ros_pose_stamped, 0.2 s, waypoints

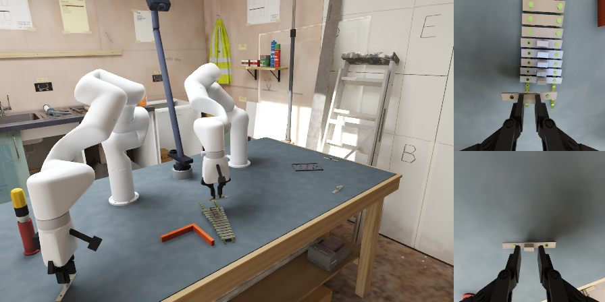R 486 -642 56, 0 1 -100, 81 -59 0, 27. L 392 -68 79, 0 1 -100, -36 -93 0, 17. Camera 1304 -710 613, -75 58 -31, 61 79 -2
right_pose: {position: {x: 0.4855, y: -0.6416, z: 0.0557}, orientation: {x: -0.891, y: -0.453, z: -0.001, w: 0.003}}
right_gripper: {position: 0.0269}
left_pose: {position: {x: 0.3920, y: -0.0683, z: 0.0793}, orientation: {x: -0.983, y: 0.185, z: 0.000, w: 0.002}}
left_gripper: {position: 0.0168}

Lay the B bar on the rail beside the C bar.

right_pose: {position: {x: 0.4855, y: -0.6416, z: 0.0558}, orientation: {x: -0.891, y: -0.453, z: -0.001, w: 0.003}}
left_pose: {position: {x: 0.3808, y: -0.0835, z: 0.0683}, orientation: {x: -0.977, y: 0.215, z: 0.001, w: -0.002}}
left_gripper: {position: 0.0086}
